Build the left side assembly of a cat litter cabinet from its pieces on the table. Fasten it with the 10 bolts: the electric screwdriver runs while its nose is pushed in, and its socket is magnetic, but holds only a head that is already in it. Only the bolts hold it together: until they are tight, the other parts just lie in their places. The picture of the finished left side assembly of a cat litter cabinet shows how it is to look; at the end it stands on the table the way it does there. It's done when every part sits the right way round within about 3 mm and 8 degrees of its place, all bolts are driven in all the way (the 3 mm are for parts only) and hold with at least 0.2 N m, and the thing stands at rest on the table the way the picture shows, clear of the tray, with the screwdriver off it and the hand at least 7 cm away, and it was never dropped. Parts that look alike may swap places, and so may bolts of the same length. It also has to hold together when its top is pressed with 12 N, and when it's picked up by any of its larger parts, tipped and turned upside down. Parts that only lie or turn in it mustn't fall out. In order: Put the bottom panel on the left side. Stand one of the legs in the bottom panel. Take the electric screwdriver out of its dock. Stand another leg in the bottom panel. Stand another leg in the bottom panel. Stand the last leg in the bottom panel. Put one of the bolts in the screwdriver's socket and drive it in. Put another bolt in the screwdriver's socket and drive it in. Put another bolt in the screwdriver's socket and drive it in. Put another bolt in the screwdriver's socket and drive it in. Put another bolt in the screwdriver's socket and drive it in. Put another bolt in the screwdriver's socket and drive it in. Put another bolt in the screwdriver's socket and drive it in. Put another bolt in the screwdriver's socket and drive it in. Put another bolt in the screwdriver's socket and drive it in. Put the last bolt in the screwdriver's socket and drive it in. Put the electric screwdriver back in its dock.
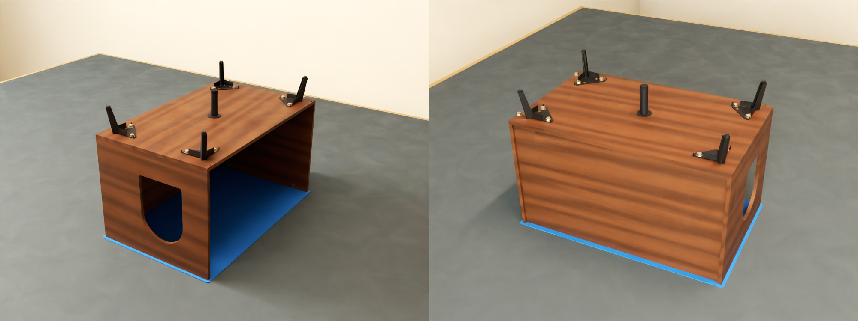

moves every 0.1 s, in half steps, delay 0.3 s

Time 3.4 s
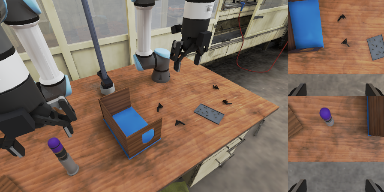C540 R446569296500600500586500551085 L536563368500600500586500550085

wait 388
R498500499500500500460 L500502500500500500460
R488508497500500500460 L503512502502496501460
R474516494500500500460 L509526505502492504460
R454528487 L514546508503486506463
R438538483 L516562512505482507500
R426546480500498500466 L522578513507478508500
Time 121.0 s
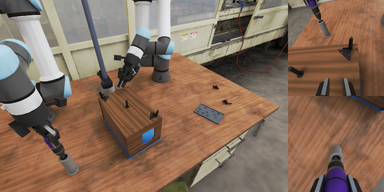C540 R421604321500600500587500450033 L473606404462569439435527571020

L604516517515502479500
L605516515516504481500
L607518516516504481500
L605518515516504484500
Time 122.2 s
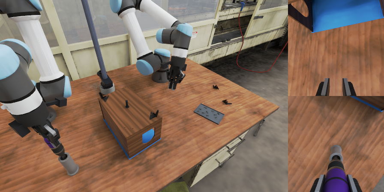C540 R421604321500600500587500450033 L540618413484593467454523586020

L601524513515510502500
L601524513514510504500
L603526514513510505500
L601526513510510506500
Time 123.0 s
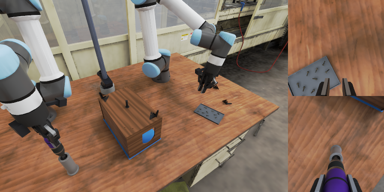C540 R421604321500600500587500450033 L584628419475596487468504595020

L598530511502510513500
L597532508501510514500
L591532507498510515500
L578530506496508514500
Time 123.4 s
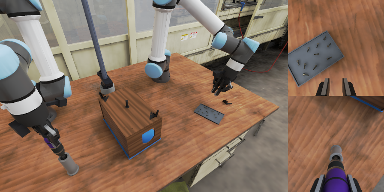C540 R421604321500600500587500450033 L606634421464593493476498597020

L560526505496506511500
L542520504498504508500
L527512502498502503500
L511506502
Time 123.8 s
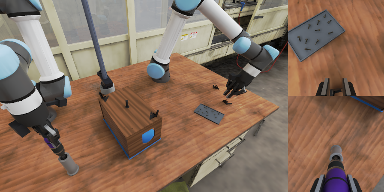C540 R421604321500600500587500450033 L625641422454589495482497598020

hold
L498500499500500500500
hold
L500500500
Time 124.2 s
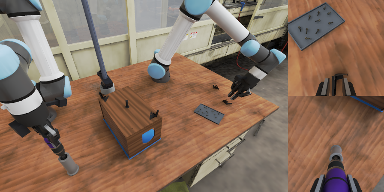C540 R421604321500600500587500450033 L629643423451587494484498599020

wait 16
L503500499
L512506500498502503500
L521514500497502505500
L527524502496502507500
L527528502496504507500
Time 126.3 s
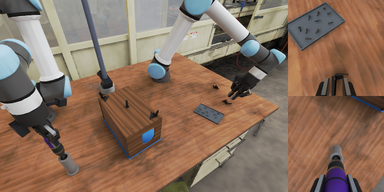C540 R421604321500600500587500450033 L630643423451587494484498599020

L513530501497502505500
L498526499
L491522499499500502500
L491516499
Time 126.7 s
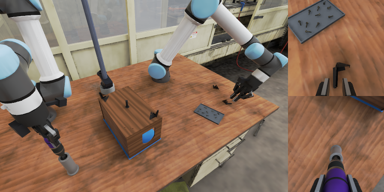C540 R421604321500600500587500450033 L635648423447584493487500599020

L492510498
L494508499
L496506500
L496506500
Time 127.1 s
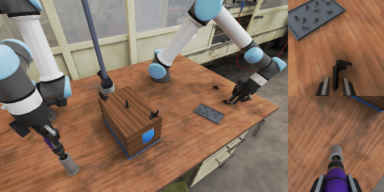C540 R421604321500600500587500450033 L633652423446584492487500599020

hold
hold
L500502500500500500479
hold
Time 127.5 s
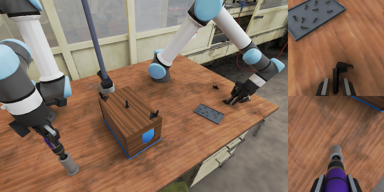C540 R421604321500600500587500450033 L633654423446584492487500599020

hold
hold
L498500499
L498490499
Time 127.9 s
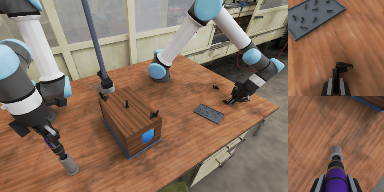C540 R421604321500600500587500450033 L633654423446584492487500599007

L498480499
L501474498
L503476499
L500486500
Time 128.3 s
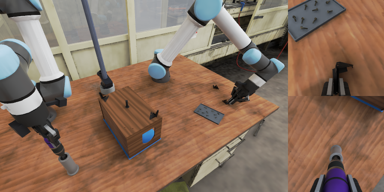C540 R421604321500600500587500450033 L632652423446584492487500599007

hold
L500500500
hold
hold
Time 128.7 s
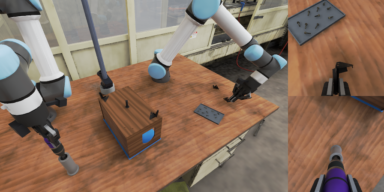C540 R421604321500600500587500450033 L632648422446584493487500599007

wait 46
L497488498501502498500
L491474492502504497500
L476464477505512491500
L459464462509520489500
L448464451512524484500
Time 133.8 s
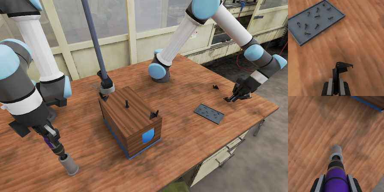C540 R421604321500600500587500450033 L632647422446584493488500599007

L440466444511526481500
L436470439510528478500
L432472437511530477500
L430474438510528476500
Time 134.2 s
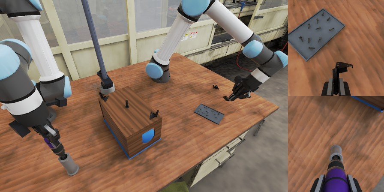C540 R421604321500600500587500451033 L623639413455589506502494600007

L427474439505528475500
L424474435503528474500
L424474435503526474500
L422474436502526473500
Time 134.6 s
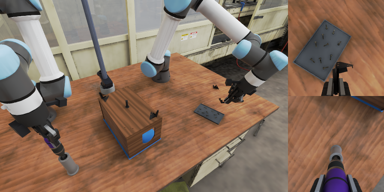C540 R421604321500600500587500450033 L608633400475594521522485596007

L423476437501524475500
L421476437498524476500
L418476438496524475500
L415476439494522475500
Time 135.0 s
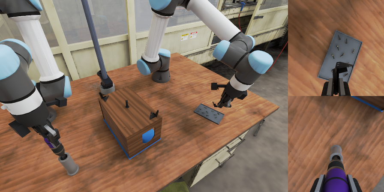C540 R421604321500600500587500450033 L591627386499597526537477590007

L418478443493522477500
L416476446493522477500
L413476447491520476500
L412476449490520478500
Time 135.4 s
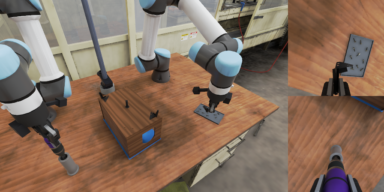C540 R421604321500600500587500450033 L573622373521596521547472584007

L410478452489520480500
L409476454486520480500
L406476454485518482500
L404476458485518482500
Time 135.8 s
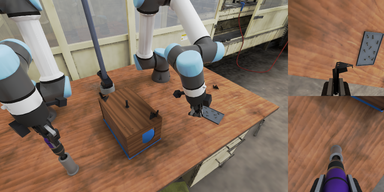C540 R421604321500600500587500450033 L554617362540591510554468578007

L405478461482518483500
L403476464481518484500
L402478466481518484500
L400480469480518486500
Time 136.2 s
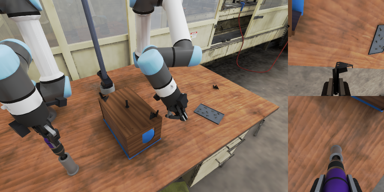C540 R421604321500600500587500450033 L533611352552585494560468573007

L400482474480516486500
L398482477479516488500
L398484480478516490500
L399486483477516491500
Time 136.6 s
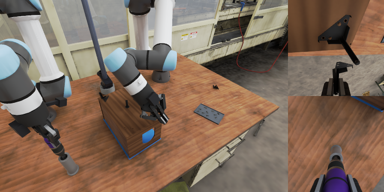C540 R421604321500600500587500450033 L511606345559576475566471569007

L404494486479516492500
L423506490482512494500
L447520495488508497500
L471524497492506498500
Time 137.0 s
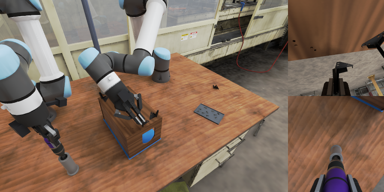C540 R421604321500600500587500450033 L489603341561567457572477565007

L491524499
L501518498
hold
hold
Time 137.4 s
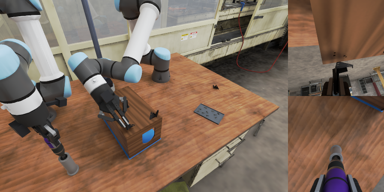C540 R421604321500600500587500450033 L478607340560561448575480563007

hold
hold
hold
hold
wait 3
